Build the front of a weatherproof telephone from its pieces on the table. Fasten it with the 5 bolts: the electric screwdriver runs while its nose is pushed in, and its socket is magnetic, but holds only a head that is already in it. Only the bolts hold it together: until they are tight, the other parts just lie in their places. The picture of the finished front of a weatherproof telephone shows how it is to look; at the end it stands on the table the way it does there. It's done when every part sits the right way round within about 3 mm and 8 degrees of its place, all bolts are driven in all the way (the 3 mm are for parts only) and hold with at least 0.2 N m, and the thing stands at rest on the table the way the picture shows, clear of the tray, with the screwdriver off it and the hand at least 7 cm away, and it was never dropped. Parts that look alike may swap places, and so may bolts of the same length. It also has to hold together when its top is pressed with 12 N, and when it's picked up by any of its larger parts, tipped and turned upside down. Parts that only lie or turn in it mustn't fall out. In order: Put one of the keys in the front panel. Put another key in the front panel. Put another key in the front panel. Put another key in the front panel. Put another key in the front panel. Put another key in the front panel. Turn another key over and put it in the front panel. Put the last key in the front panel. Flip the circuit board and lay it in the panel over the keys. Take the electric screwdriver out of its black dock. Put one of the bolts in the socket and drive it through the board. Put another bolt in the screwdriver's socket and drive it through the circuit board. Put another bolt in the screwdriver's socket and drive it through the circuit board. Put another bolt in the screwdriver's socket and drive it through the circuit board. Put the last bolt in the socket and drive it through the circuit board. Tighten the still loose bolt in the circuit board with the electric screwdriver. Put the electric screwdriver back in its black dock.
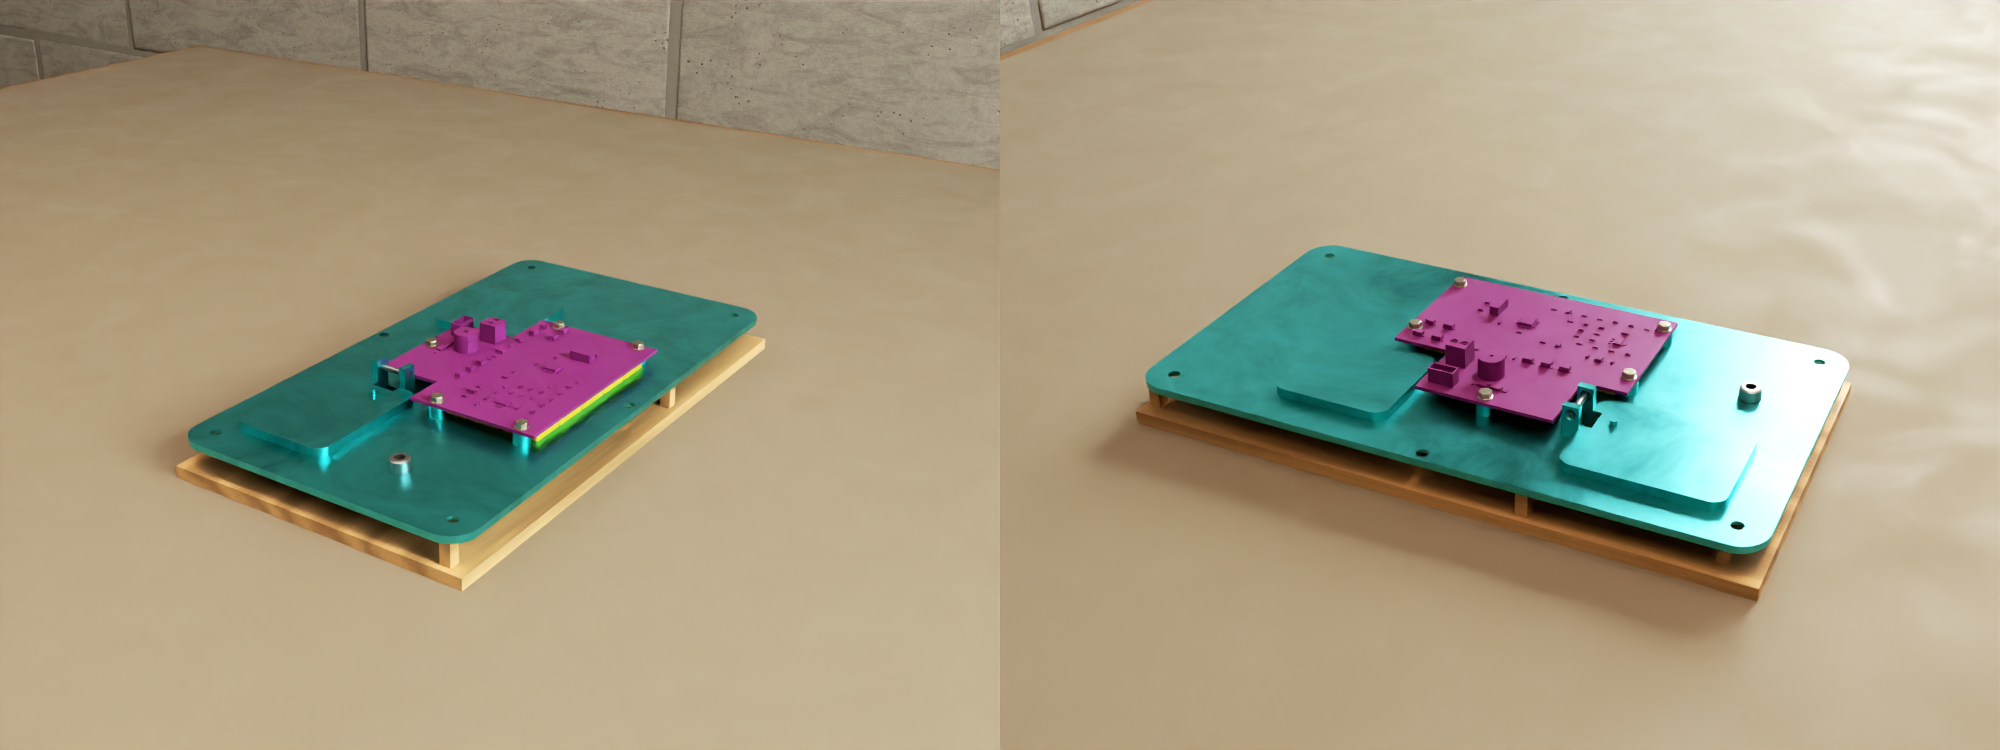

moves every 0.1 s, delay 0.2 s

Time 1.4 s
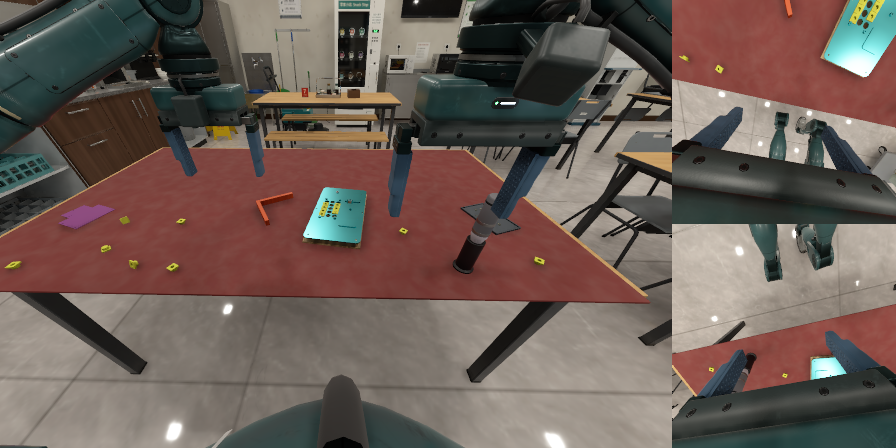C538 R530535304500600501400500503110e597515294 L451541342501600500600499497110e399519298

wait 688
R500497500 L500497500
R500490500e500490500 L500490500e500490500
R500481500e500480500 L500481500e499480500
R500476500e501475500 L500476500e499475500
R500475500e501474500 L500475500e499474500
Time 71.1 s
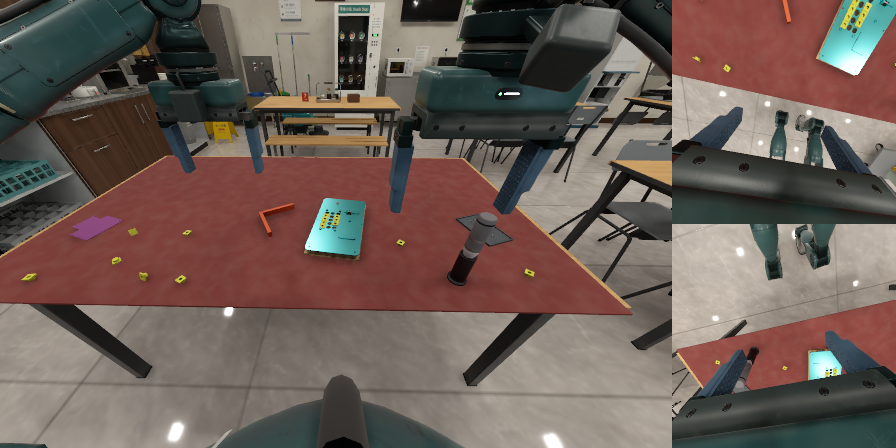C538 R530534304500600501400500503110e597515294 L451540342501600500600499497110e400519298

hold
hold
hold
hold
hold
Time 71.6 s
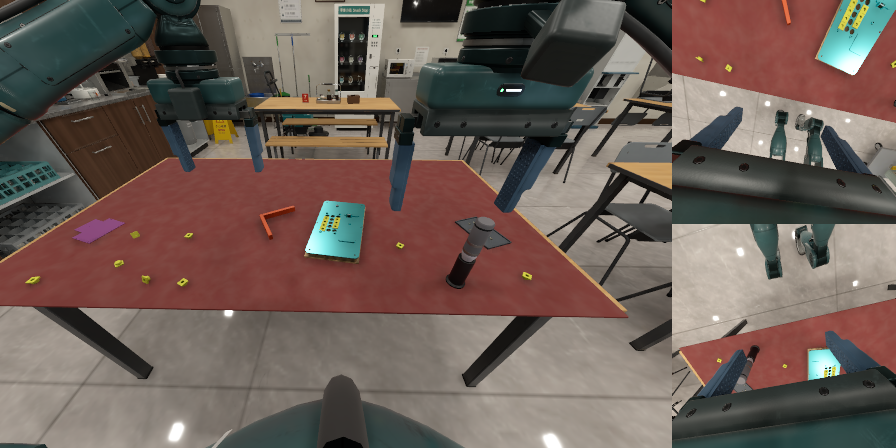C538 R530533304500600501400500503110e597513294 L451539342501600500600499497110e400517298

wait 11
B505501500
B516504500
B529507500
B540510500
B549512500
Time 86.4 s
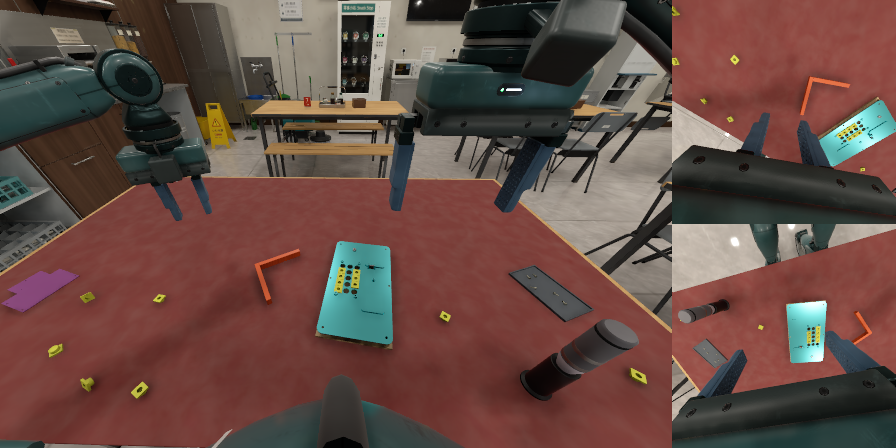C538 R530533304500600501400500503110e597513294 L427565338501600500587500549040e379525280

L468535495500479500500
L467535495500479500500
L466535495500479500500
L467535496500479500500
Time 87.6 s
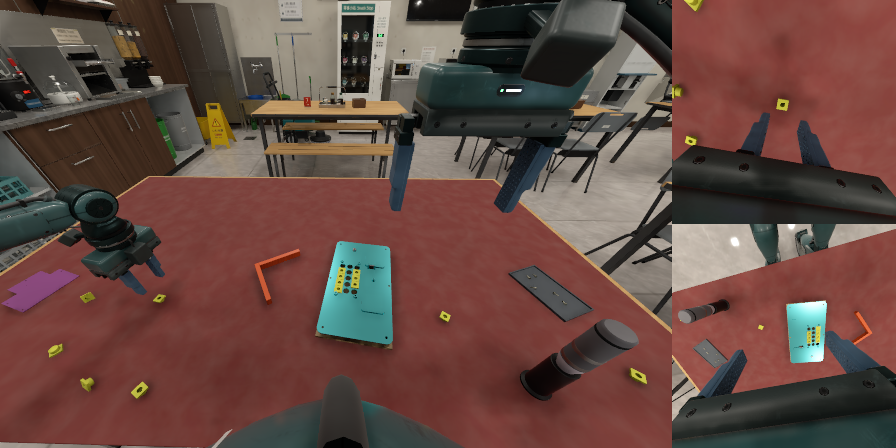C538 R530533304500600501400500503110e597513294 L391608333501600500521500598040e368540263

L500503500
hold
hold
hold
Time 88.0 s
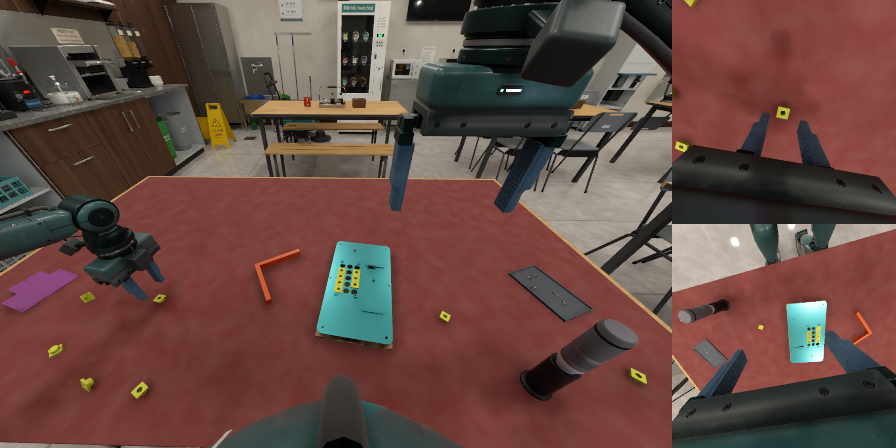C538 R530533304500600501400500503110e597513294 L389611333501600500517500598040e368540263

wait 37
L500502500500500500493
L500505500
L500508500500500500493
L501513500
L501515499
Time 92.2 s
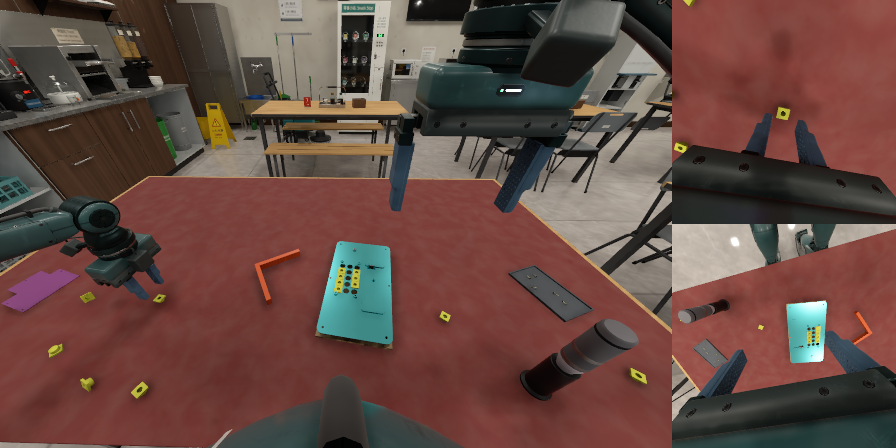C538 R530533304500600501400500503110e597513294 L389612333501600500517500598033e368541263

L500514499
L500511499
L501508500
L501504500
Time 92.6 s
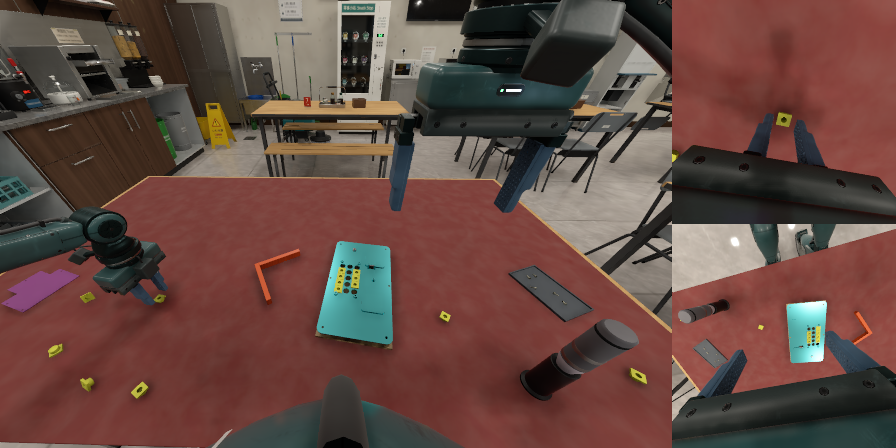C538 R530533304500600501400500503110e597513294 L389619332501600500517500599030e369542264

L500501500
hold
L500500500500500500493
hold
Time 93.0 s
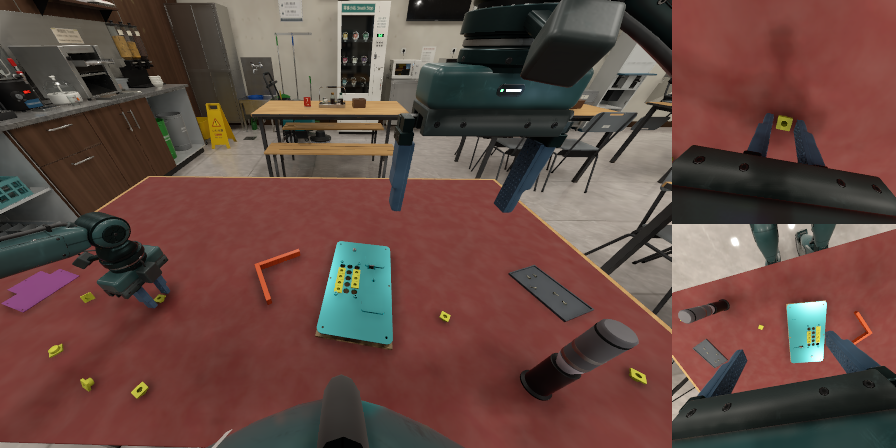C538 R530533304500600501400500503110e597513294 L389621332501600500517500598030e369543264

L500500500500500500493
L500500500500500500493
L500500500500500500493
hold
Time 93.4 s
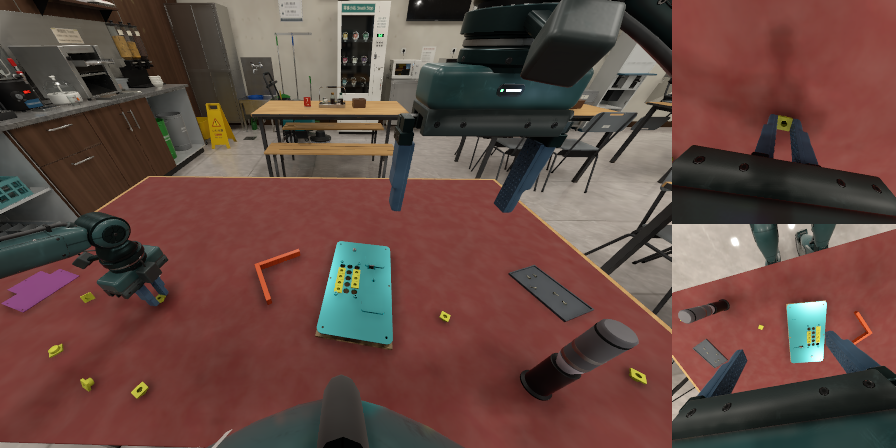C538 R530533304500600501400500503110e597513294 L389621332501600500517500598019e369543264

L500500500500500500493
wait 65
R501501500500501500460 L500499500
R505503501500503500460e506499495 L500496500
R510506503500505500460e512498490 L500493500e500495499
R517510505500509500460e518499486 L501491500
R523514507500513500460e524499480 L504488501
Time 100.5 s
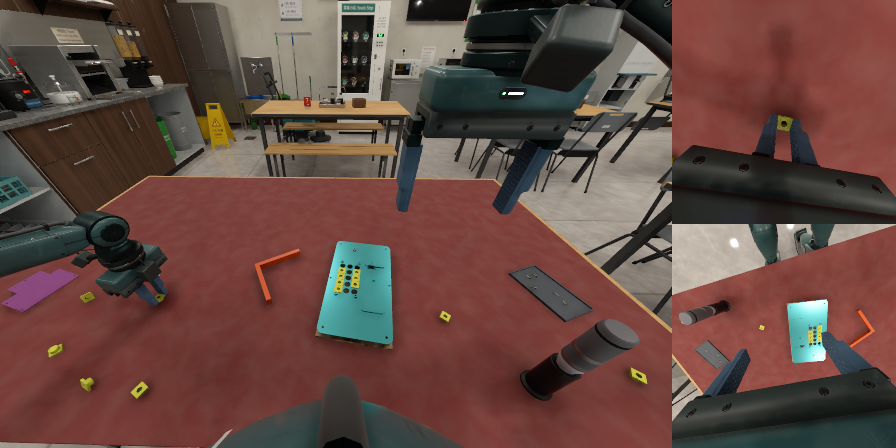C538 R532534304500600501400500506096e598513293 L389619332501600500517500598019e369542264

R531517509500517500460e529497472 L510484501
R537519510500519500467e530497467 L517481502500500501500
R539521510500521500500 L524480504
R539522510500521500500e524514476 L531482504500500501500
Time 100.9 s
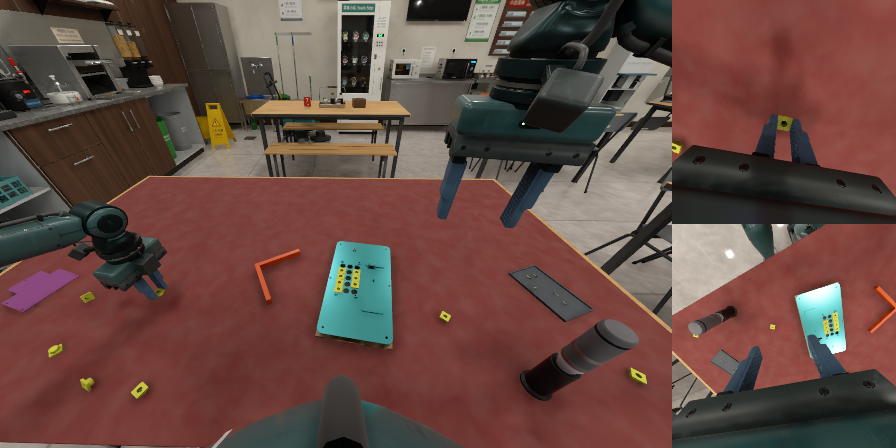C538 R544541308500600501404500528060e608512284 L393613333500600500517500599019e369540264

R539524511500521500500 L536483505500500502500
R540523510500521500500 L540484505
R540523510500522499500 L542486505500500501500
R539522510500522499500 L543489505500500501500
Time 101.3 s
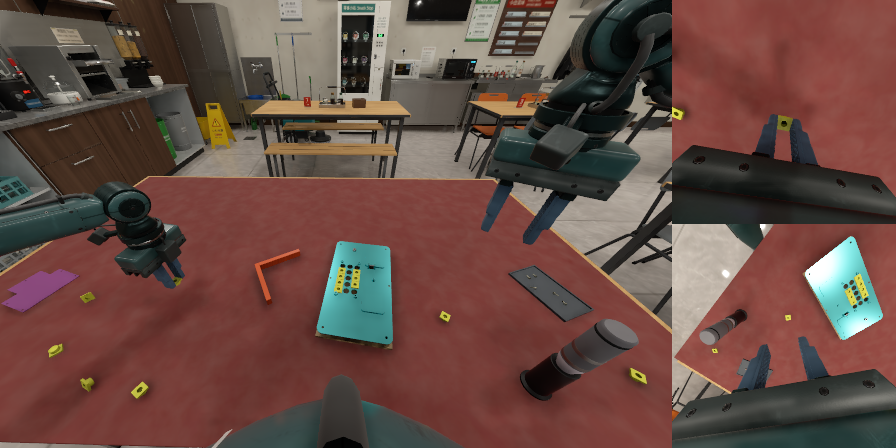C538 R564553313500600500420500561041e622520270 L409604335498600500517500598019e372538271

R538522511500521500500 L544492506501500502500
R538522511501521500500 L545494505
R538523508501521499500 L545497505500500501500e523494529
R538524505500521499500 L545499505500500501500
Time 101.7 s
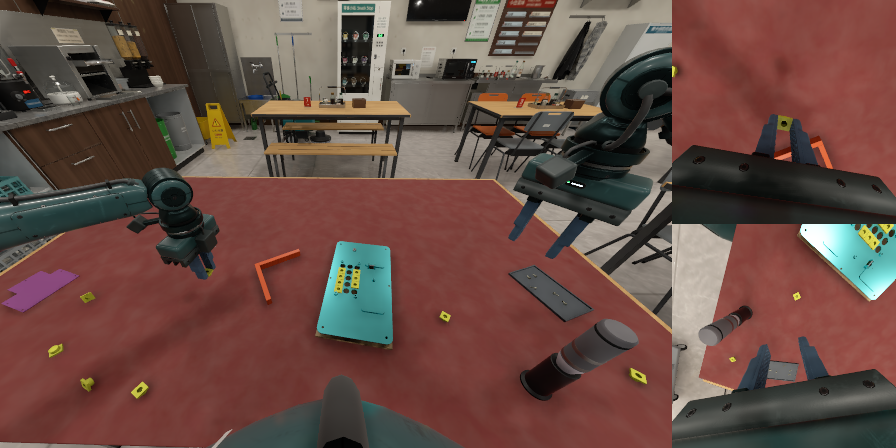C538 R579561317500600500441500581041e626526263 L426601337495600501517500598019e377537280

R537524501500521500500 L545499506500500502500
R536523495500521500500 L544500506
R534524488500521500500 L544500505501500501500
R533525483500522500500 L544500505501500501500e534497524
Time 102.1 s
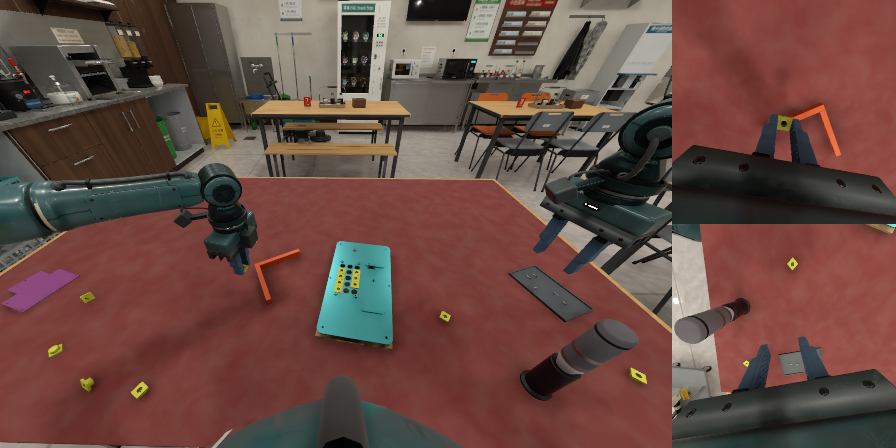C538 R596572318500600500471500596041e630532254 L447600339493600501517501599019e389535293

R533526479500522499500 L545500505501500502500
R532525478500521499500 L545501505
R531524480501521500500 L545503505500500501500
R531524480500521500500 L545505506500500501500
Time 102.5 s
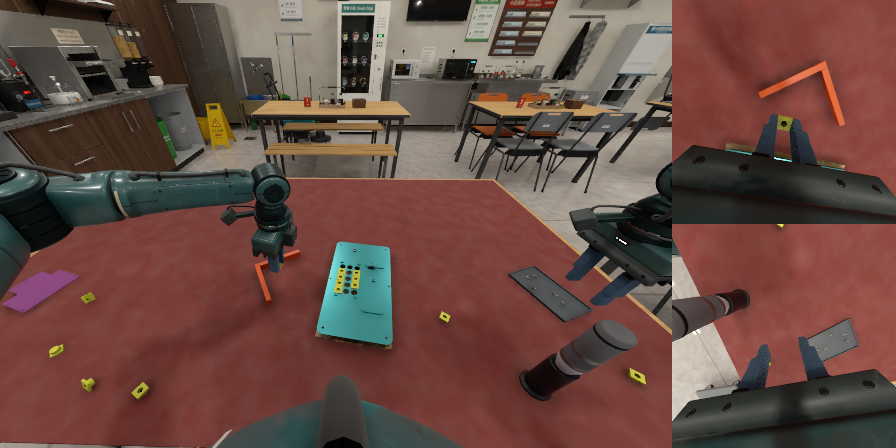C538 R612585309501600500508500600041e633539237 L469601341490599501517500599019e409535307

R531524480500521500500e499510473 L543507506501500502500e543502513
R532524480500521500500 L542508505
R533525480500521500500 L541509504501500501500
R530525482500519499500 L537512504
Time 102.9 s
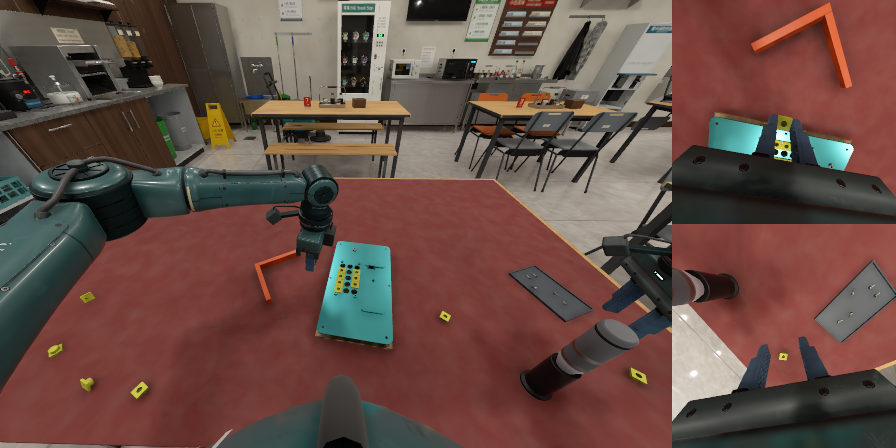C538 R625594301500600500536500593041e633541228 L486602344487599502517500599019e424535312

R525524484500516499500 L531514504500500501500
R519521487500512500500e498505490 L525513503
R513518492500508500500 L517512502e520505499
R507514495500505500500e499502498 L510511502
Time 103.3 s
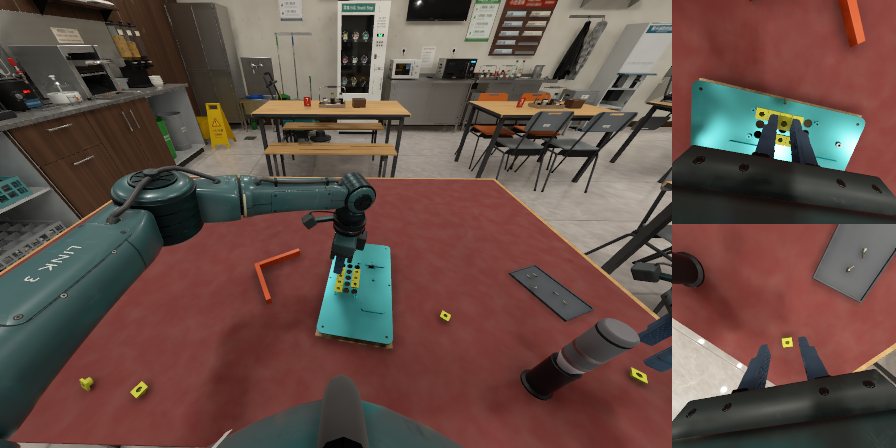C538 R637605293501600500560500580041e632542219 L502607345485599501517501599019e441539314

R502509498 L504507501501500500500
R501506499 L501505500
hold
L500501500
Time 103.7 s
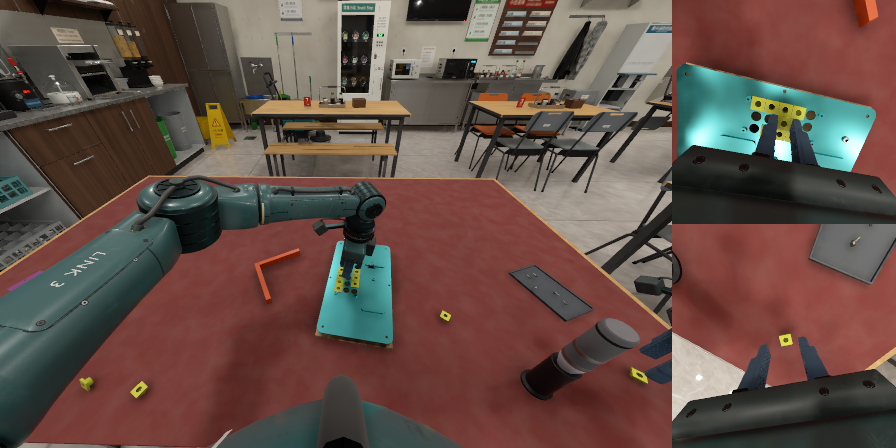C538 R640610291501600500565500576041e632543217 L506612346485599502517500599019e447542313

hold
hold
hold
hold
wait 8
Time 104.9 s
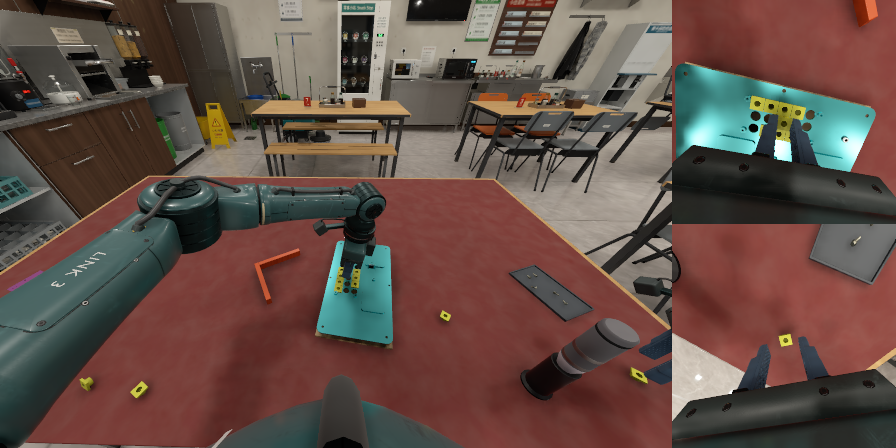C538 R640611291501600500565500576041e632543218 L506612346485599502517500599019e447543313

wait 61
L501501499
L502503499500501501500
L502504498
L502504498500500501500
L502504499
L502504500
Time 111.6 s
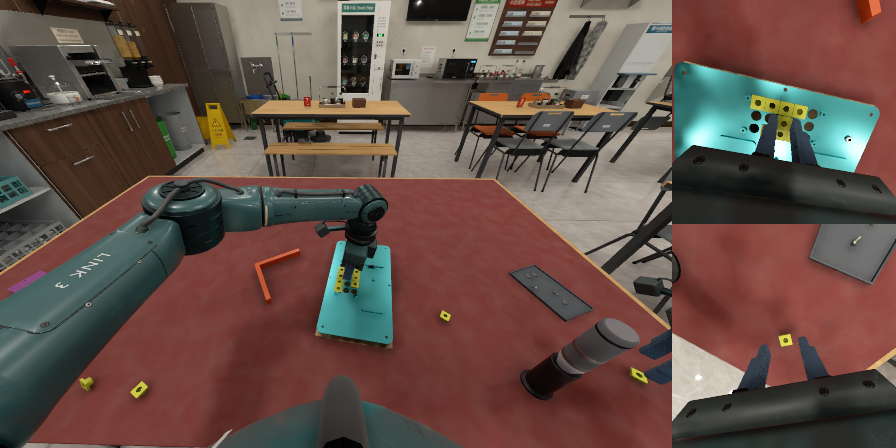C538 R640611291501600500565500576041e632543218 L506613345484599502517501598019e448543313

L501504500500500499500
L500503500500500497500
L500502501499500494500
L500502500498500492500
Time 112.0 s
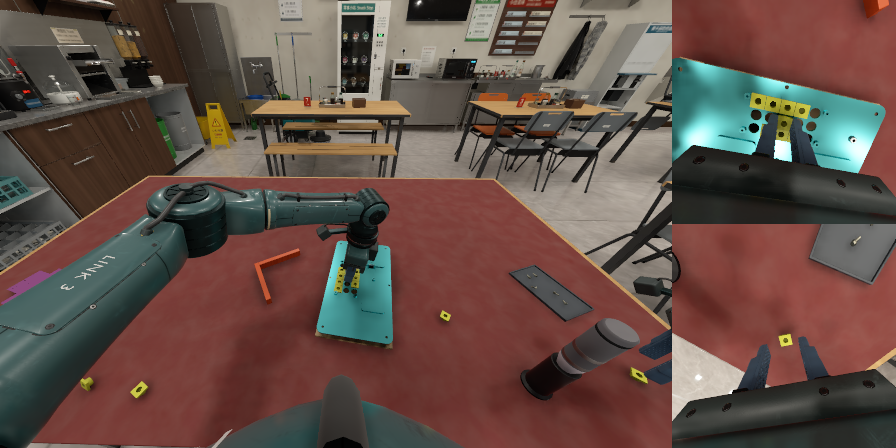C538 R640611291501600500565500576041e632543218 L507615345485599502517500599019e449544313

L499502500498500492500e485501501
Re500500500 L499502500499500493500
L499502500499500496500
L499502500500500498500
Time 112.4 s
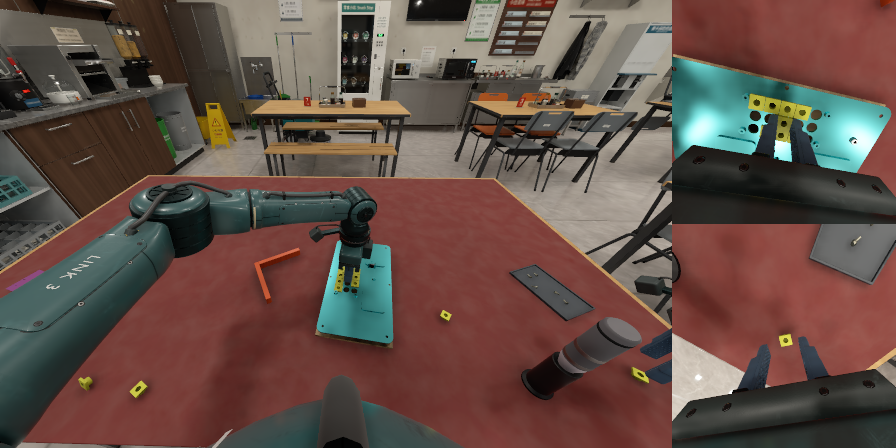C538 R640610291501600500565500576041e632543218 L507615345496600500517501599019e444544313

hold
hold
hold
hold
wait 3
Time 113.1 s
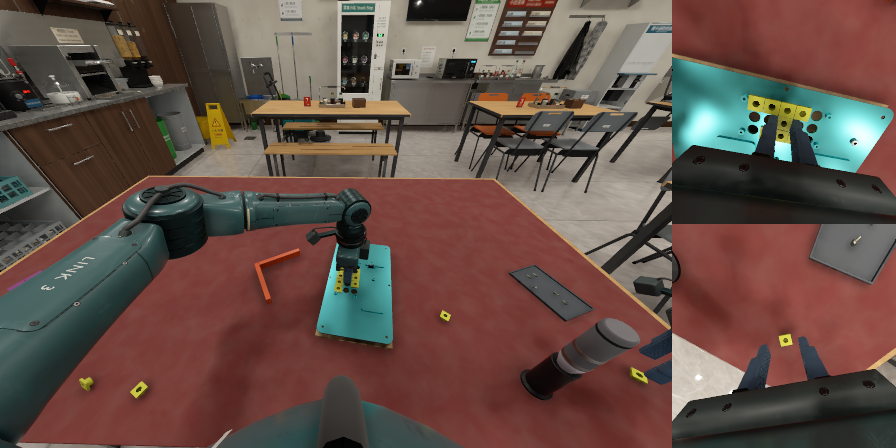C538 R640611291501600500565500576041e632543218 L507616345500600500517500599019e441546313

hold
L500500500500500501514
L500500500500500501504
L500500500500500500500
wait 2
L500499500
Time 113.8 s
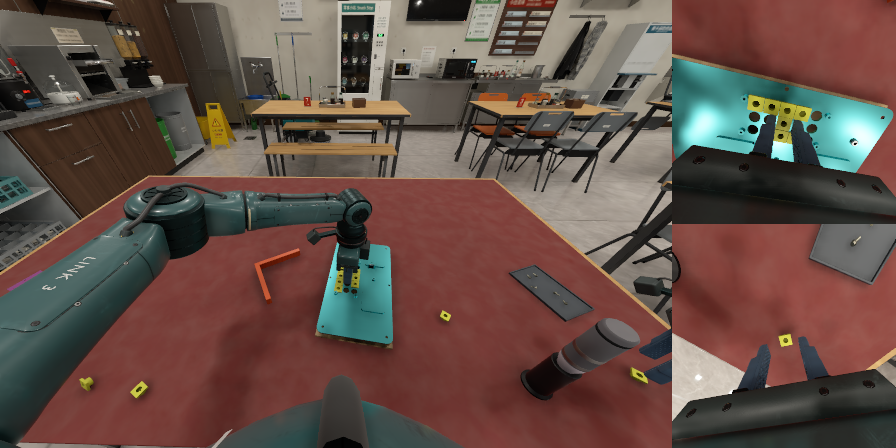C538 R640611291501600500565500576041e632543218 L507616345499600500517500599023e441545313

L500498500
hold
L500499500
hold
hold
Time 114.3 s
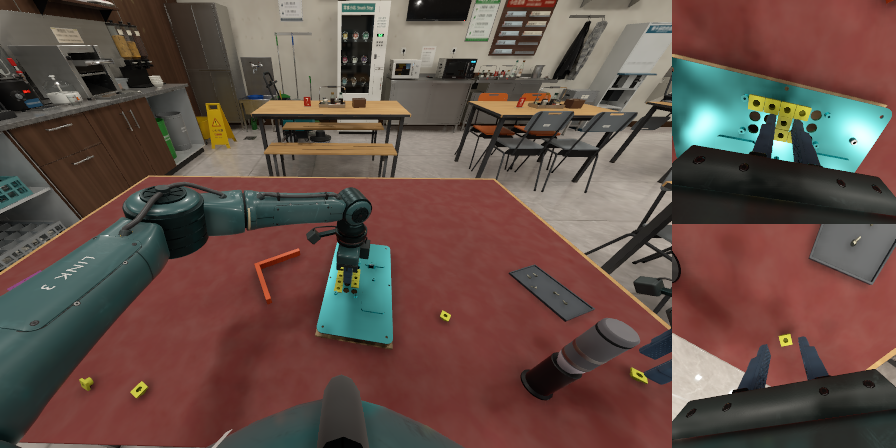C538 R640611291501600500565500576041e632543218 L507616345499600500517500599023e441545314

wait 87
R500501500500500500493
R501503500
R501507499500501500494
R502511499
R503514499
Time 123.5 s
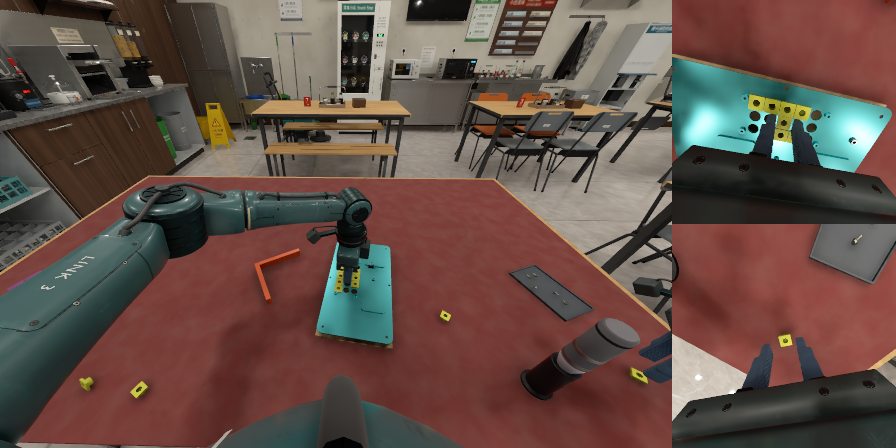C538 R640611291501600500565500576030e632543218 L507616345499600500517500599023e441545314

R502514499
R501513499
R501509500
R500505500
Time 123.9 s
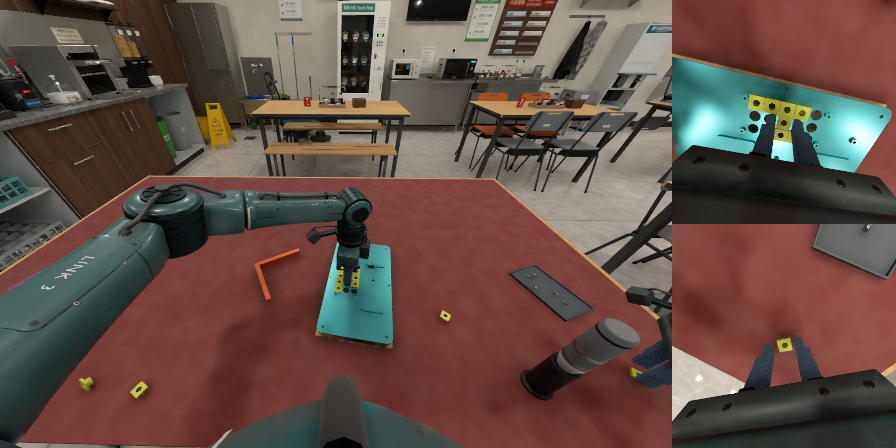C538 R641617291501600500565500576030e632543219 L507616345499600500517500599023e441545313

R500502500
hold
hold
R500500500500500500493
hold
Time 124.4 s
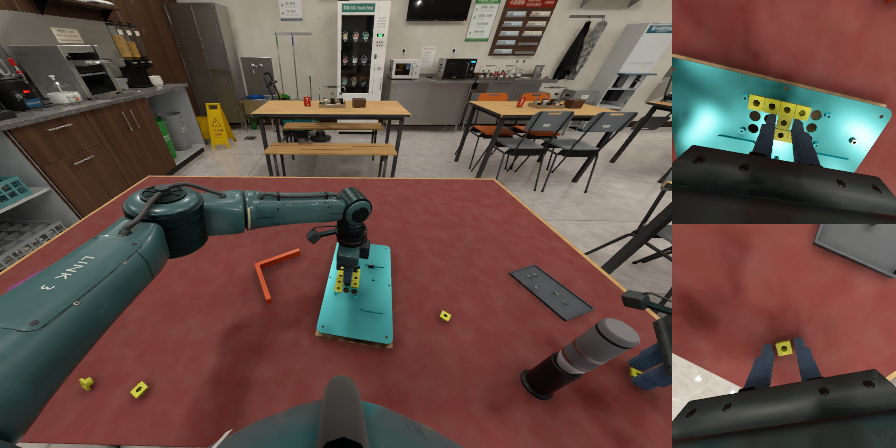C538 R641620290501600500565500576030e632543219 L507616345499600500517500599023e441545314

hold
R500500500500500500493
hold
R500500500500500500493
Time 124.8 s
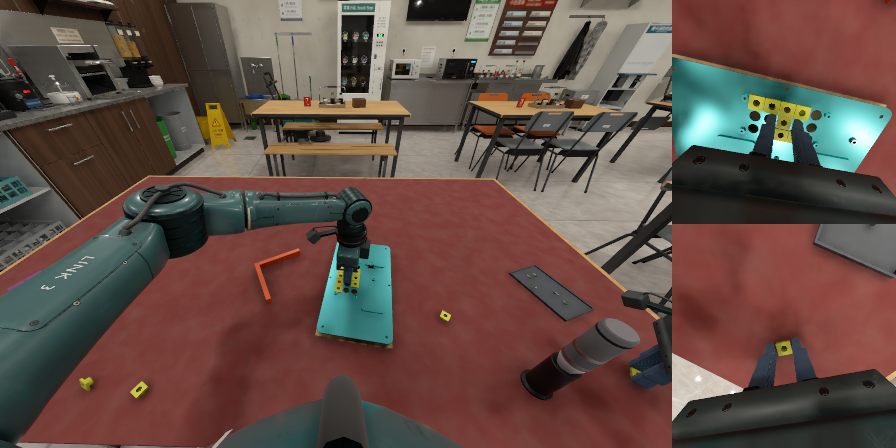C538 R641620290501600500565500576019e632543219 L507616345499600500517500599023e441545314

hold
R500500500500500500493
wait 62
R500499500 L500498500
R500497499 L500496500500500500517
R500494499 L499493500
R500491500 L497490499500501500500
R498489502 L491487497500502500500
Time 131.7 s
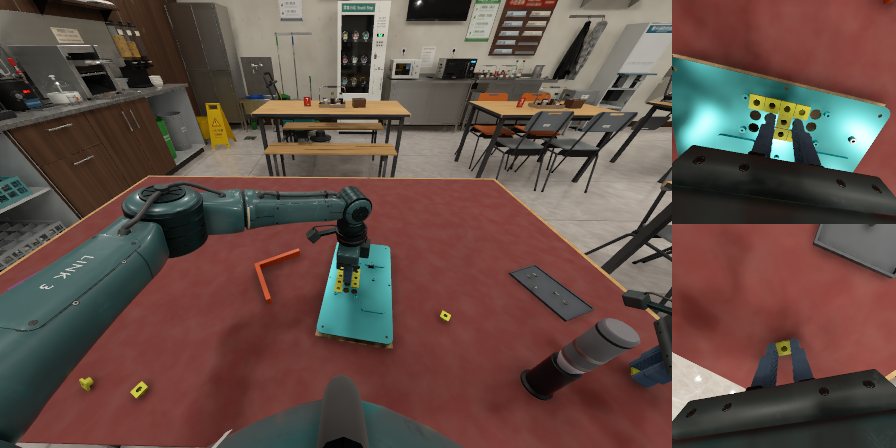C538 R641619290501600500565500576019e632543219 L507614345499600500517500599033e441544314

R495488505500501500500 L484485495500503500500
R491489509500503499500 L476484493500504500500
R487490514500504498500 L469485491499506500500
R483492518500505497500 L461487489499507500500
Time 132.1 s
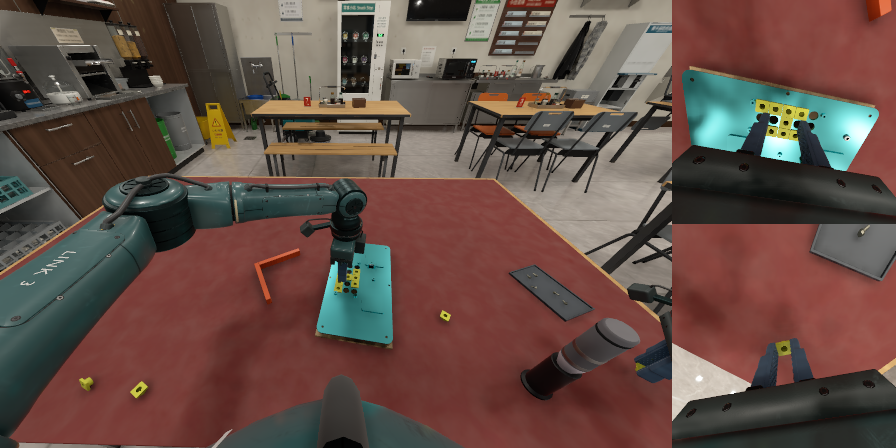C538 R640614291501600500566500575019e632542219 L503609344499600500520500598040e436542314

R479494521500507497500 L456489486500508500500
R477496523501507497500 L455490485500509500500e455491485
R475496524501507497500e501497525 L454491487499509500500
R474496525501508497500 L453490487499508500500
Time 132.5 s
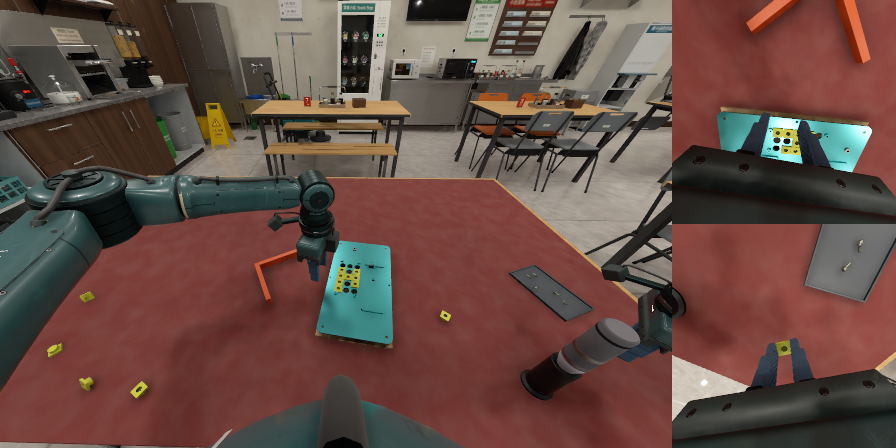C538 R633611299505600500572497569019e633542225 L486603339499600500530500595040e418538310

R473496525502508498500 L453490486500508500500
R472498524502507498500 L454492486499509501500
R472498523502507498500e497494530 L455493487499509501500
R473499522502507498500 L455495487500509500500
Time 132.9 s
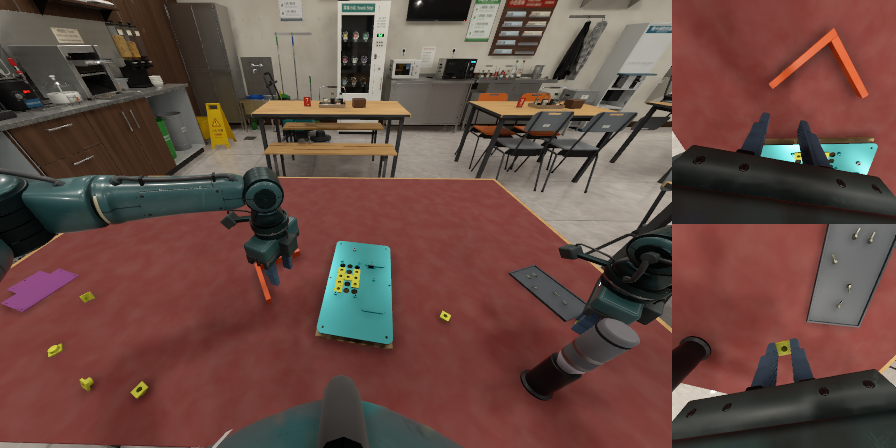C538 R620609311509600502580492559019e633540241 L463599332500600500544500590040e394535298

R472499520502507499500 L453497486500509500500
R471498520502507499500e493495528 L452498486499508501500
R470497520503507499500 L454499488499508501500
R470499520503507499500 L453501487500509500500
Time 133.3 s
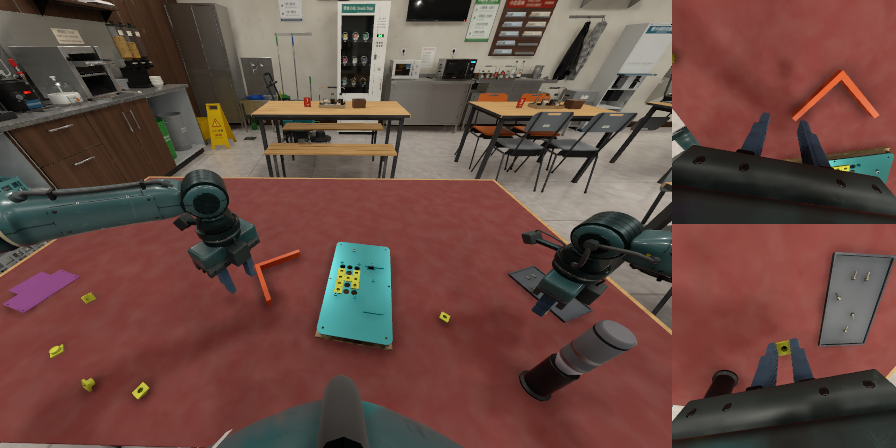C538 R609610320512599503585488551019e631539251 L445598327500600500555500584040e382536286

R471500519502506500500e489496528 L452502486500508500500
R470499519503506500500 L452501486500508500500e481507458
R469499518503507500500e487497527 L452501486499509500500
R468499516502507501500 L452501486499509501500e488507460
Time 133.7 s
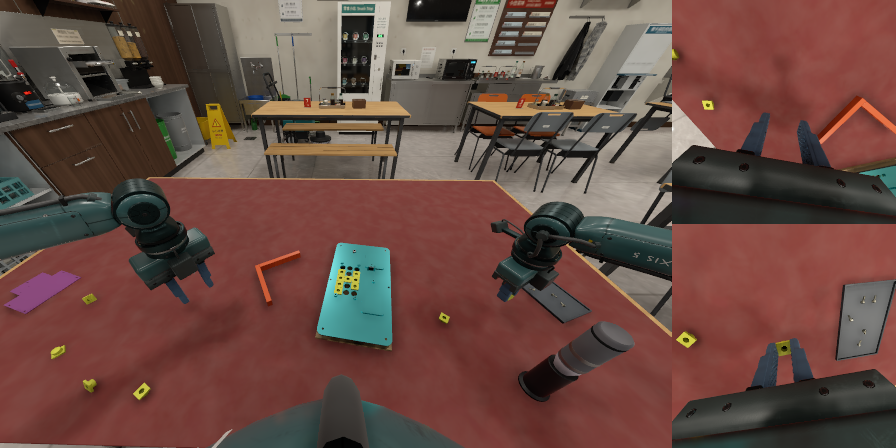C538 R596610329514599505590485541019e627539264 L424599321500600501565499576040e371538268

R467499516503507501500e484496526 L453501487500508501500
R467499515503507501500 L452500486500508500500e493508463
R468497515503506501500e482496524 L451497486500509500500
R468500513502506501500 L451498485499509500500
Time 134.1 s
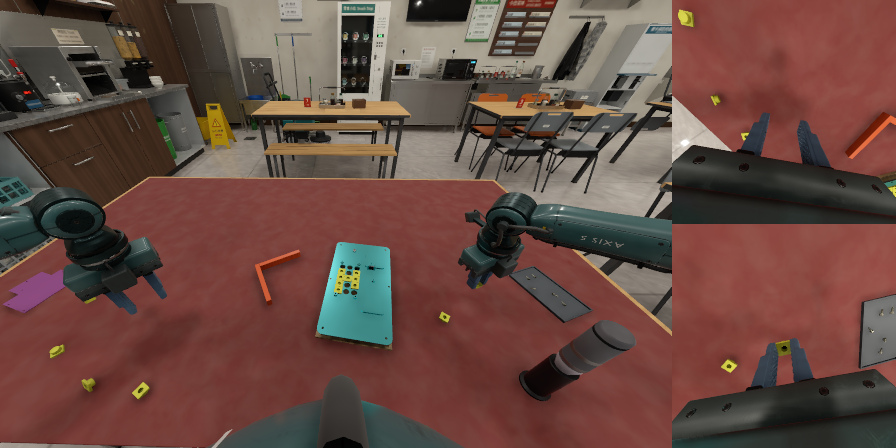C538 R581609337514599508594484531019e621538276 L402599315500600500575500567040e365539250

R467499513503507502500 L452498487500509501500e499505473
R466500512502507502500e479500521 L453501487500509501500
R464498512502507502500 L453501487500508500500e501504480
R463497511502507502500 L452501488500508500500
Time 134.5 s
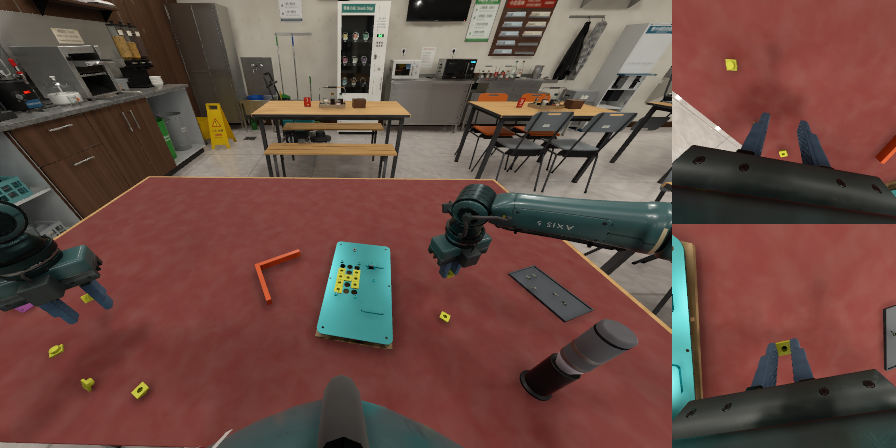C538 R567608343513599511597485520019e613536286 L380597309501600500583499556040e364540236

R464500509502506503500 L453502488500509501500
R464501509502506503500 L453504487500509501500
R464499510502507503500 L453505486500509500500
R465499509502507503500 L454506485500509500500e501503496
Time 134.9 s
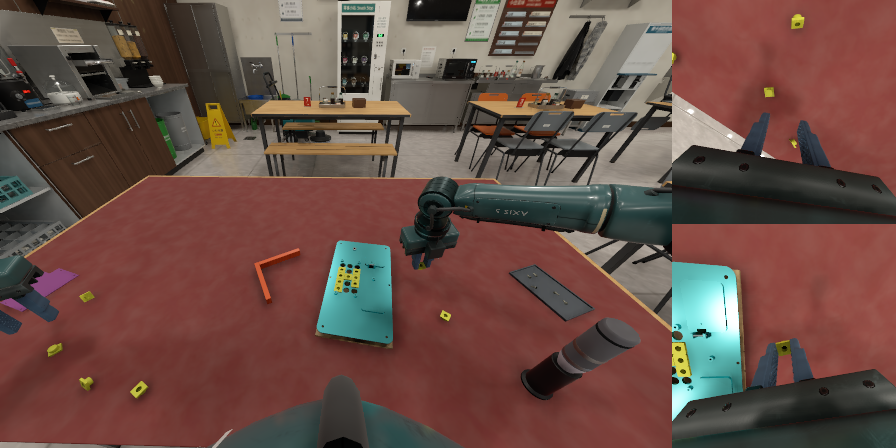C538 R549606348510599513599489508019e599535297 L356597303501600501590499543040e364540227

R465499508502507503500 L455507484500509501500
R464498507502507503500 L455507485500508501500
R464498506501507504500 L455509487500508501500
R466500504501507504500 L456510488500509500500
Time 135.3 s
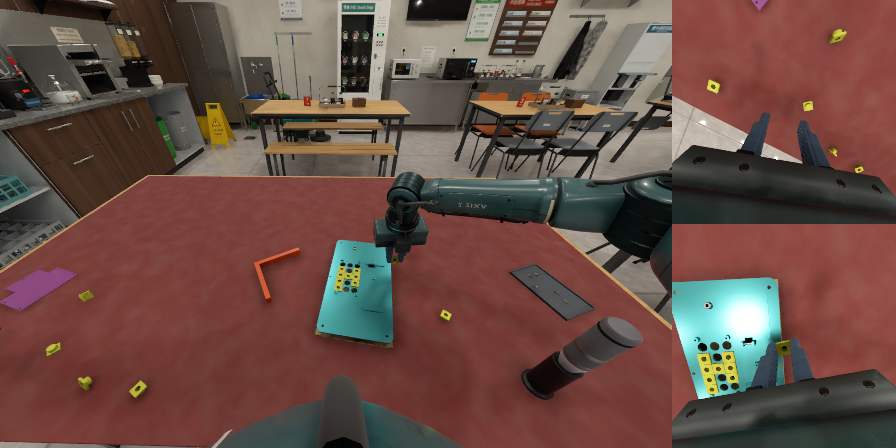C538 R535605352508599514600492498019e591535302 L338599297501600501595499531040e364540226

R469503503501506503500 L456510488500509500500
R475505503501504502500 L461510489500507501500
R480507503501503502500 L468512491500506501500
R487508503500503502500 L477512494500505501500
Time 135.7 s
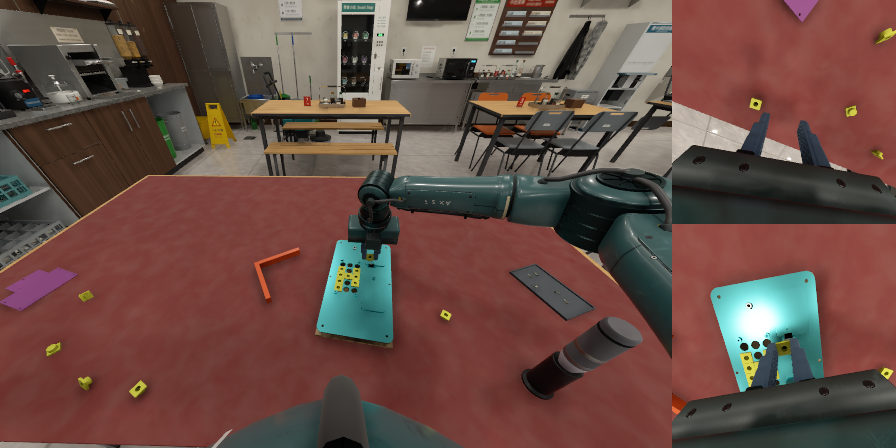C538 R518606354504599515599498487019e578538308 L316603290501600501598499518040e364540234

R493508501 L485511497500503501500
R497506500 L492509499e500497511
R500505500 L497507500
L499504500
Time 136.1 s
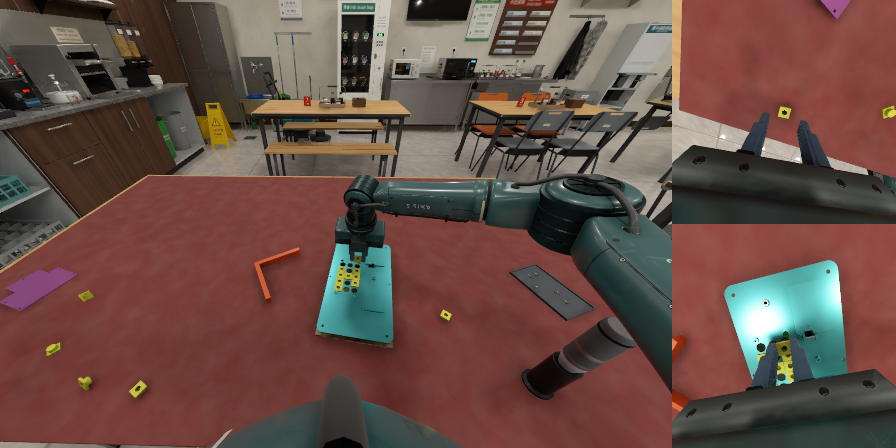C538 R513609355503599515599500483019e575540309 L307609288501600501599499512040e364540240

hold
hold
R500500500
hold
hold
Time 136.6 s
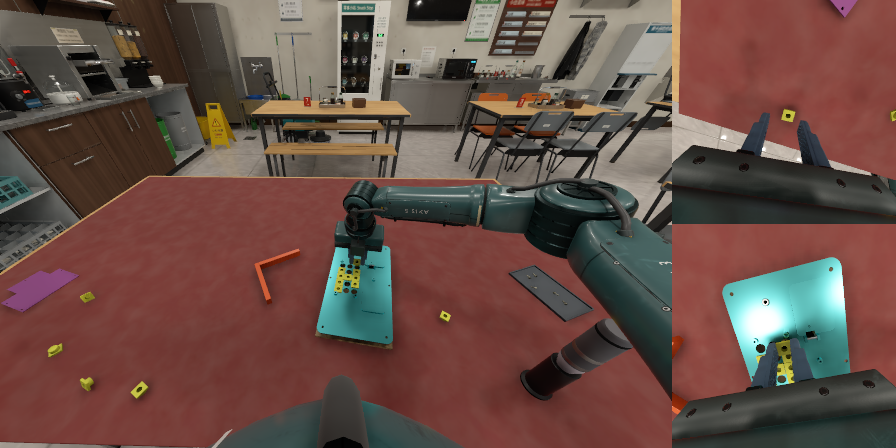C538 R513611355503599515599500484019e575541309 L306611288500600501599500512040e364541241

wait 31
R500501500
R501502500
R501504499
R500505499499501500500
R500505500
R500504500
